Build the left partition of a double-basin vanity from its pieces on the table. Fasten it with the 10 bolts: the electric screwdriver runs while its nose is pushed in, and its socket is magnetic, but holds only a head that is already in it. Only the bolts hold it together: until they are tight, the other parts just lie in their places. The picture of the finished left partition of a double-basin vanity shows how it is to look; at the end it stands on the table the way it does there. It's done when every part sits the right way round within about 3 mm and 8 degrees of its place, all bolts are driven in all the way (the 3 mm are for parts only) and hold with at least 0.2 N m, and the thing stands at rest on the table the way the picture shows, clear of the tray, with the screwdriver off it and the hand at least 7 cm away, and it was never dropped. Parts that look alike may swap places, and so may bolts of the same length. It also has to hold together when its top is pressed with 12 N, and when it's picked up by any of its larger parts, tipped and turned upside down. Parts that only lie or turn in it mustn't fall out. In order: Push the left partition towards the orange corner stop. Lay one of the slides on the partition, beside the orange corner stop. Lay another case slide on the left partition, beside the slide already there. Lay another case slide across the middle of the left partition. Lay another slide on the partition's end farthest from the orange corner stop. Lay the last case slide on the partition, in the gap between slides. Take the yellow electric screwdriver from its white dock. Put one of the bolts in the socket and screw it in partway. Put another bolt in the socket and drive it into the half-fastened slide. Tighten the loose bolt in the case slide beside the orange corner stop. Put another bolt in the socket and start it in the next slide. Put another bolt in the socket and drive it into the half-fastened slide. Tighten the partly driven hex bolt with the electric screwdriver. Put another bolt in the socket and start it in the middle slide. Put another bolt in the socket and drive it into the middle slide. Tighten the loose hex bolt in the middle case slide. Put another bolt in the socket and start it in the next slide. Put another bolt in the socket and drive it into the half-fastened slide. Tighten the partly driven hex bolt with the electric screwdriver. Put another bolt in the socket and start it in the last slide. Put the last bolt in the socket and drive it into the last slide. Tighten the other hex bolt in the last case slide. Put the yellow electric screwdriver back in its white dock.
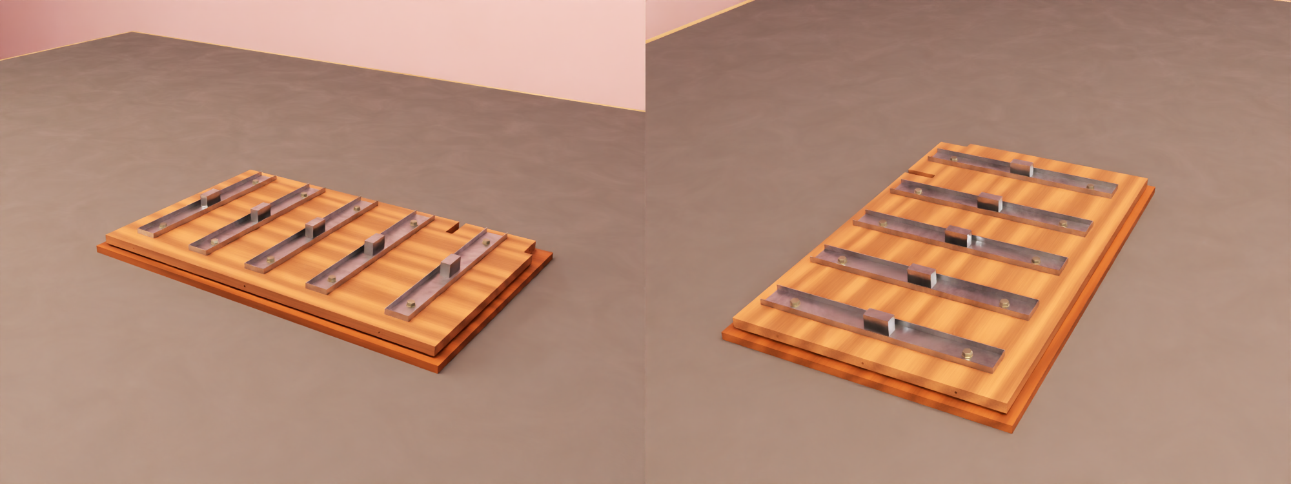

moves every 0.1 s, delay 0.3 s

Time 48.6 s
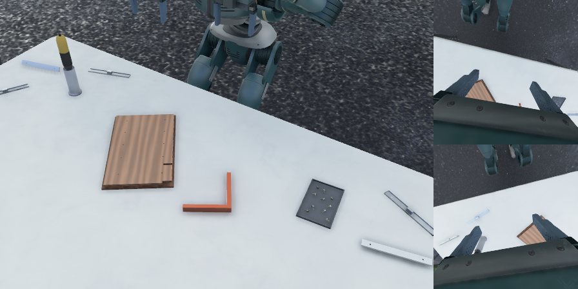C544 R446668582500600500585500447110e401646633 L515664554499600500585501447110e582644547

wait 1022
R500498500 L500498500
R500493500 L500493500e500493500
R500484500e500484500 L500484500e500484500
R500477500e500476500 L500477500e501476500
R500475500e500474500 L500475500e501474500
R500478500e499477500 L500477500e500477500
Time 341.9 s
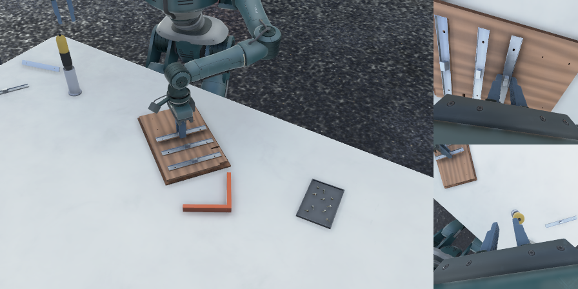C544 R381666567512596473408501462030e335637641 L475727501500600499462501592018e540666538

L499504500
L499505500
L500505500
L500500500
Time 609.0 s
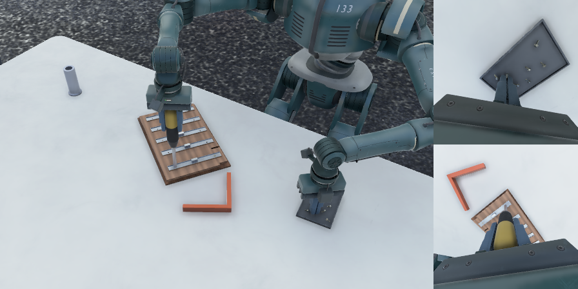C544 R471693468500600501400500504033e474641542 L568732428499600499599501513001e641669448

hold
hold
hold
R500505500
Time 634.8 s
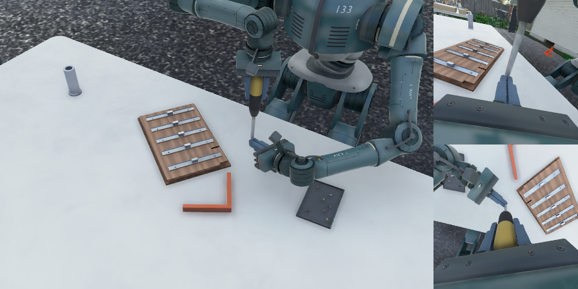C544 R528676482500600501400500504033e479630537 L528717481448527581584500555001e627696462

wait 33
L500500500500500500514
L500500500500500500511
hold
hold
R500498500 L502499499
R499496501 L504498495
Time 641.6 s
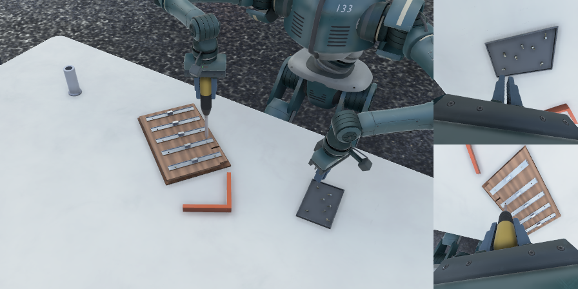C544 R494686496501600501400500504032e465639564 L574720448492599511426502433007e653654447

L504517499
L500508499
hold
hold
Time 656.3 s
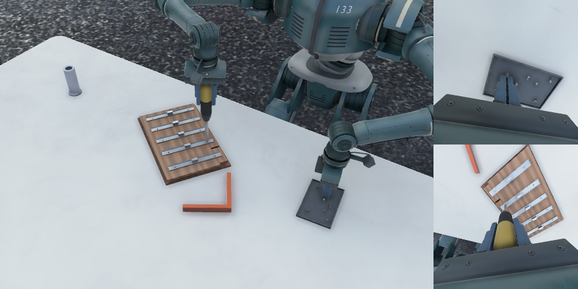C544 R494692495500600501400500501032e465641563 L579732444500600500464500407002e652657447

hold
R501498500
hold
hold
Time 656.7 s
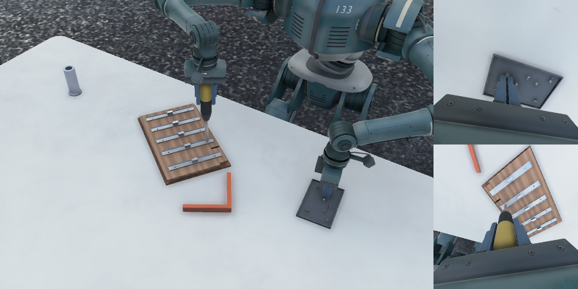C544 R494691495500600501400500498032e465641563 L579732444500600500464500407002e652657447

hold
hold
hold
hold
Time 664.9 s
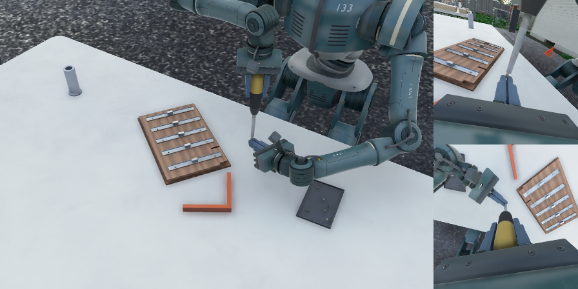C544 R528675482500600501400500504032e479629537 L528717481447527581584499555002e627695463

R501501500500488500500
R500500500500475500500
R500499499500460499500 L500499500500500501500
R499499499500449499500
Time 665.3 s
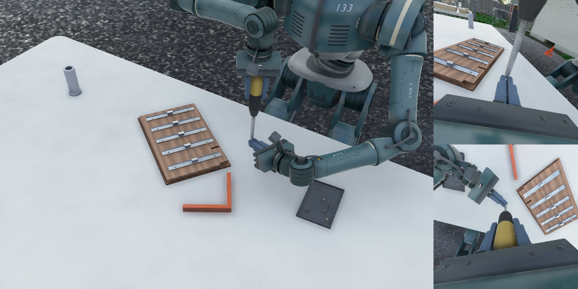C544 R528676482500600501400500500032e479630537 L528717481447527581584499555002e627695463

R500499500500445499500
R500500500499444500500
R500499500500444500500
R500499500500463499500
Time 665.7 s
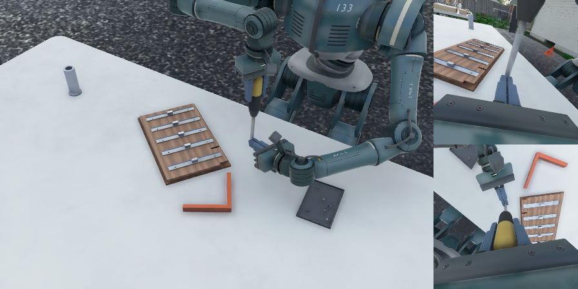C544 R527676481500600501417501444033e479632537 L528717481447526581584500555002e627695463

R500499500500502499500
R500499501500534499500
R501499500500547500500 L500500500
R501500500500549500500e501492502
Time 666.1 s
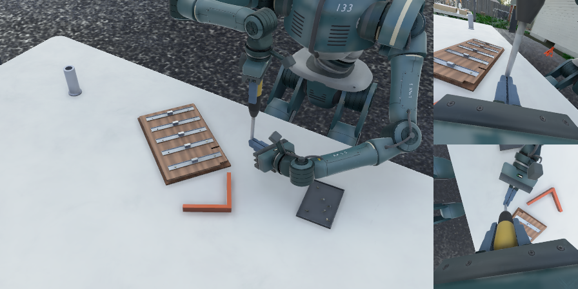C544 R527676481500600501464500407032e479634536 L528717481447527581584500555001e627695463

R501499500500548500500 Le501499496
R501499501500547499500
R501499500500546500500
R501500500500537500500
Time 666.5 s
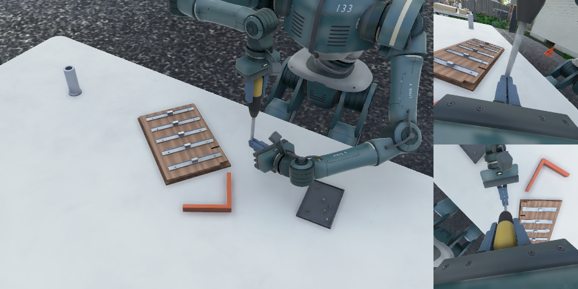C544 R527677481500600501415500448032e479633537 L528718481447526581584500555001e627696463

R501500500500519500500
hold
hold
R500499500500500499500
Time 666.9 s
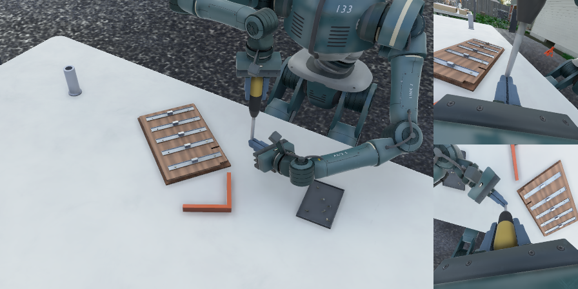C544 R528676482500600501400500503032e479630537 L528717481447527581584500555002e627695462

hold
hold
R501500500500500500500
hold
hold
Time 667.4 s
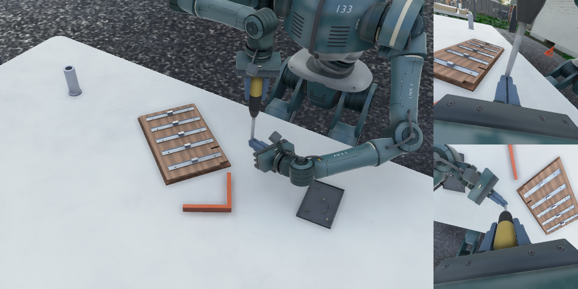C544 R528676482500600501400500504032e479630538 L528717481447527581584500555001e627695462

hold
hold
R500499500
hold
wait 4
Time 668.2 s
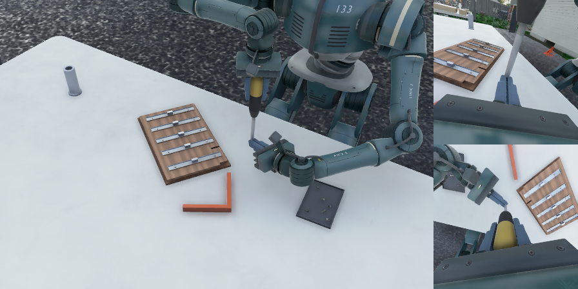C544 R528677482500600501400500504032e479630537 L528717481447527581584500555001e627695462

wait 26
L500501500500500500515
L500501500500500500511
hold
hold
hold
R499497501 L502498498
R498495501 L504497494
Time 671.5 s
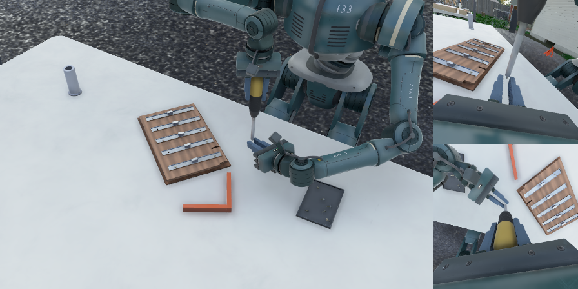C544 R528677482500600501400500504032e479630537 L528718481447527581584500555012e627695462

R493495501 L509496488501498495500
R485497500 L513496483502496488500
R477499500 L515497482504493479500
R473500501 L516498483507490470497
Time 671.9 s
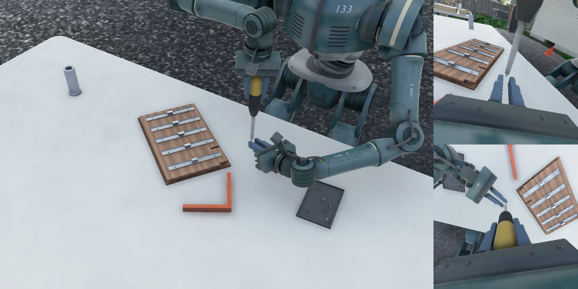C544 R527676482501600501400500504032e479630538 L529717479447527581584499555012e628695461

R471501501 L516500485508487465506
R469502501 L515501486508485464500
R469502501 L514501488508483464500
R469502502 L514501489507481464500
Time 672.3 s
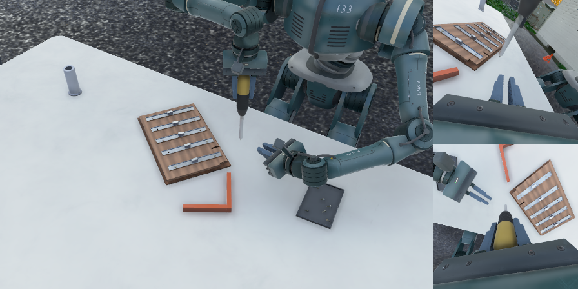C544 R518676482501600501400501504032e476631542 L536716472449538577571468563008e633689457

R470502502 L515501488506479465500
R470502501 L514501487506477466500
R470502501 L513501488506476467500
R470502501 L514502489505475468500
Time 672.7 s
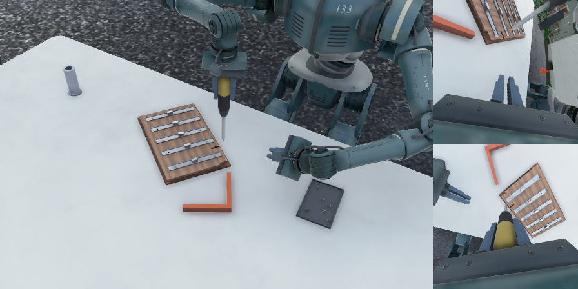C544 R505677483501600501400501504032e472633548 L542716467454555569527434570008e638681452

R469502501 L515502488504473469500
R470502501 L515502487504472470500
R470501501 L514502486503471472500
R469501501 L513503487502470473500
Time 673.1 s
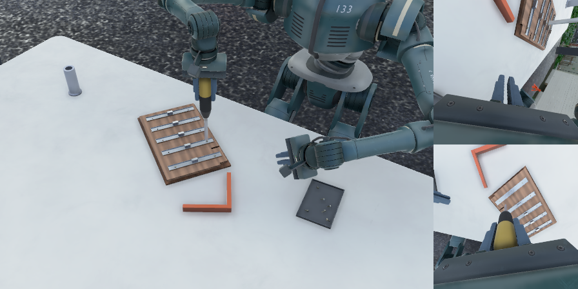C544 R492678483501600501400501504032e469635552 L548717462461570559470429564008e641672449

R470501501 L514503487502468474500
R471502502 L515503487501467475500
R472504502 L516503487500467476500
R473506502 L516503488499466477500
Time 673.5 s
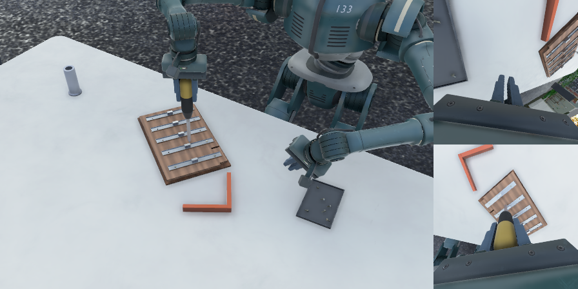C544 R479679483501600501400501504032e468636556 L554717457468582547423449537008e644665447

R478509501 L515503488498465479500
R485511500 L515503488497464480500
R493510500e500501501 L514503487496463482500e501486498
R498508500 L514503487495462483500
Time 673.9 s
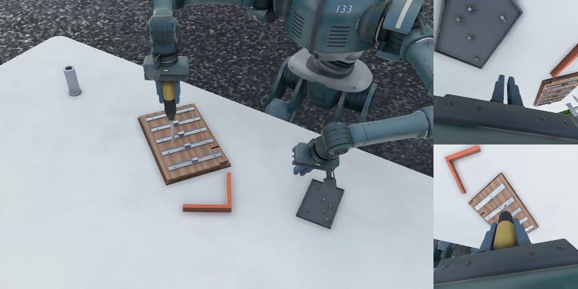C544 R468682484501600501400501504032e467637557 L560718452478591534403479493008e646659446

R500503500 L515503488495462485500
L515503487494462487500
L515505487493462488500
L515506487492462489500
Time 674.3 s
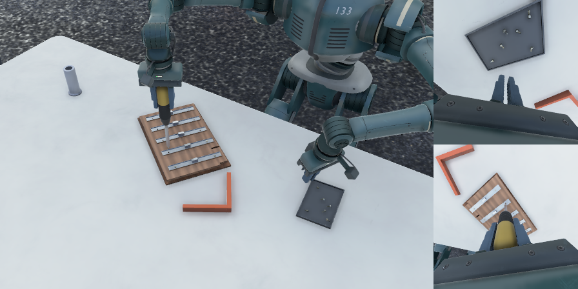C544 R465686484501600501400501504032e467639558 L566720447487597519417500444008e646654445

L512511489492468492500
L509517492494477495500
L505518496497488497500
L503514499
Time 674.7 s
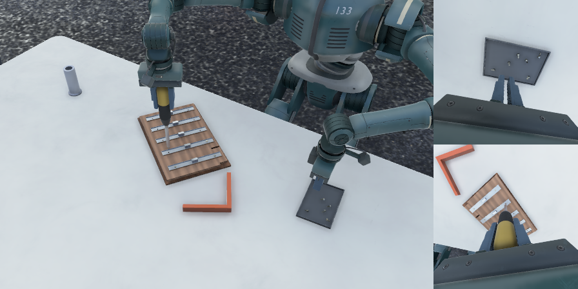C544 R465686484501600501400501504032e466639558 L572722441497600504458503409008e647651445

L501508500499499500500
hold
hold
hold
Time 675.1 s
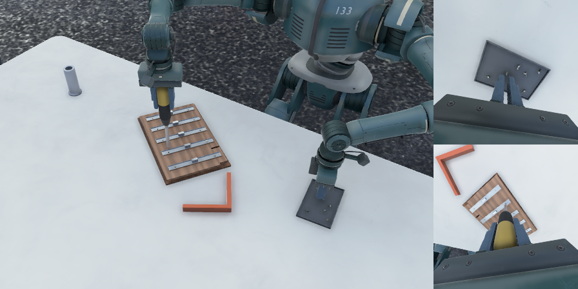C544 R465686484501600501400501504032e466639558 L574729440501600500473500404008e646653445

hold
hold
L500500500
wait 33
R500499500
R500502500
R500504499
R500505499
R500504499
R500505500
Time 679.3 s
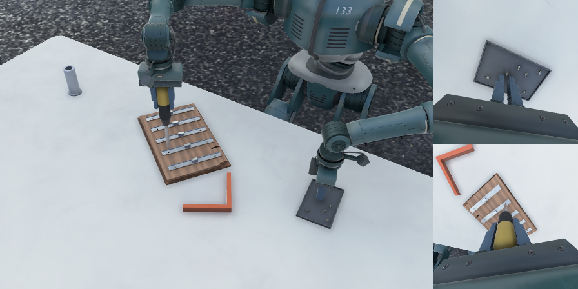C544 R465687484501600501400501504032e466639558 L573729440500600500473500404008e646653445

R500505500
R500505500
R500503500
R500502500
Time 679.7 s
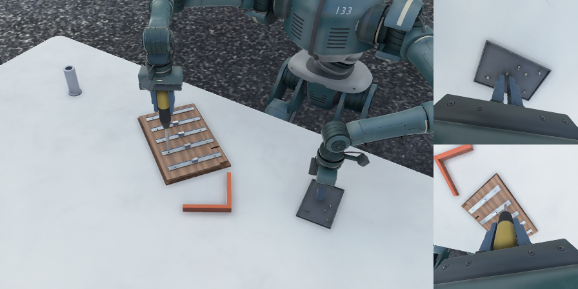C544 R465689483501600501400501504032e466640558 L573729440500600500473500404008e646653445

R500502500
hold
hold
hold
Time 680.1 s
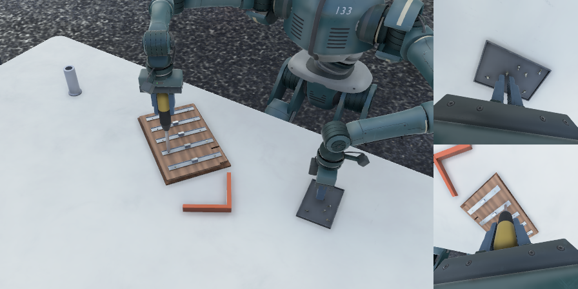C544 R465691483501600501400501504032e466641558 L573729440500600500473500404008e646653445

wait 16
R499499500
hold
R499499500
R499500499
hold
